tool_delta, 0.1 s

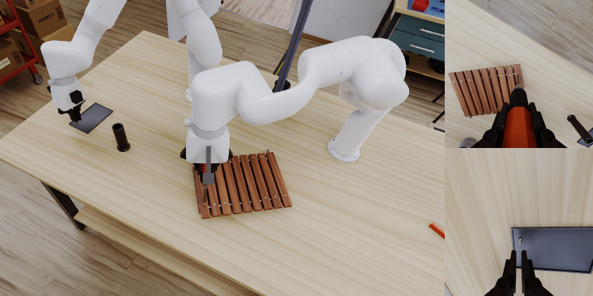R -504 828 792, -2 99 -14, 52 13 85, 7. L 5 622 437, -1 100 0, -100 0 -6, 30. Camera 887, 6 78 62, 100 -8 0

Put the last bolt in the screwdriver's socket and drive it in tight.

R500500500500500500501 L500500502500500500470
